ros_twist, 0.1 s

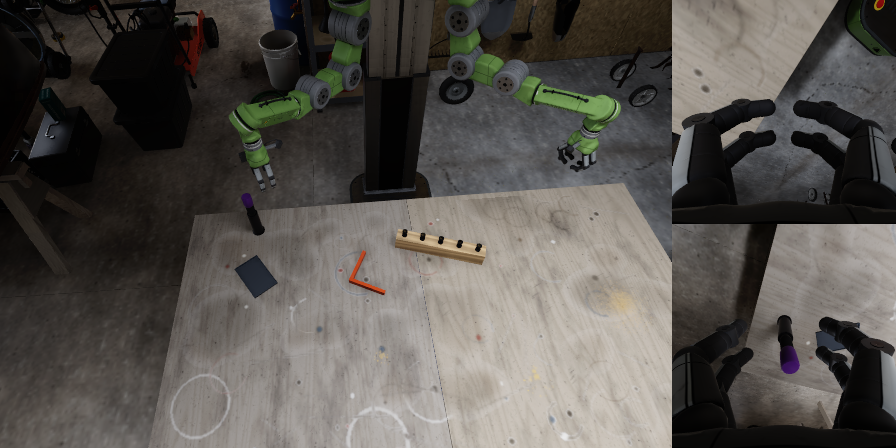R 475 -530 258, 2 1 -100, 93 38 2, 75, tips 19 -46 146, 18 45 146, -18 45 147, -18 -45 147. L 409 586 138, -1 0 -100, -86 -51 1, 16, tips 18 16 131, 18 -16 131, -18 -16 131, -18 16 131. Base. Camera 1436 -252 1286, -59 -3 -81, 4 100 -7

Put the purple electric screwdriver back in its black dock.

right_twist: {linear: {x: 0.072, y: 0.211, z: -0.044}, angular: {x: -0.02, y: 0.00, z: 0.32}}
right_gripper: {position: 0.106}
right_thumb: {thumb_x: 0.000, thumb_y: -0.056, thumb_z: 0.001}
right_index: {index_x: 0.000, index_y: 0.052, index_z: 0.001}
right_middle: {middle_x: 0.000, middle_y: 0.055, middle_z: 0.001}
right_ring: {ring_x: 0.000, ring_y: -0.055, ring_z: 0.001}
left_twist: {linear: {x: 0.000, y: 0.000, z: 0.000}, angular: {x: 0.00, y: 0.00, z: 0.00}}
left_gripper: {position: 0.016}
left_thumb: {thumb_x: 0.000, thumb_y: 0.000, thumb_z: 0.000}
left_index: {index_x: 0.000, index_y: 0.000, index_z: 0.000}
left_middle: {middle_x: 0.000, middle_y: 0.000, middle_z: 0.000}
left_ring: {ring_x: 0.000, ring_y: 0.000, ring_z: 0.000}
cmd_vel: {linear: {x: 0.000, y: 0.000}, angular: {z: 0.00}}
